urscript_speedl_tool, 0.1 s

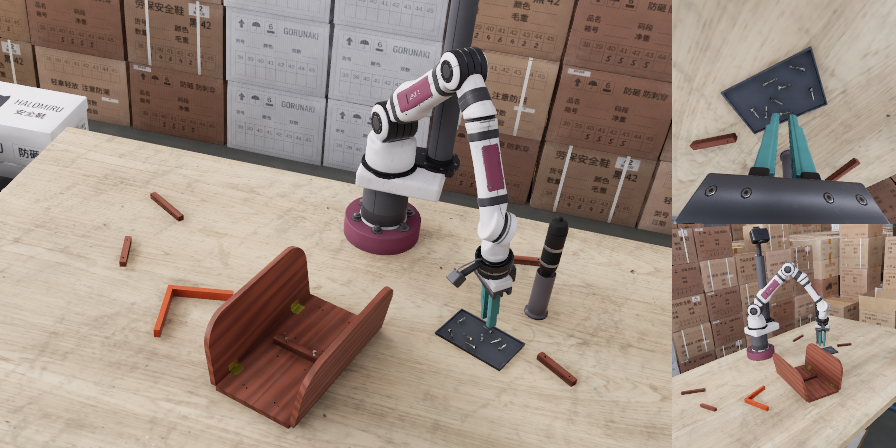R 376 1147 1291, 12 98 13, -35 -8 93, 13. Camera 1195, 4 59 81, 100 -7 0

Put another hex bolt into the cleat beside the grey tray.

speedl(in_tool([0.048, 0.092, -0.004, -0.03, -0.10, -0.91]), a=5)
rq_move(213)
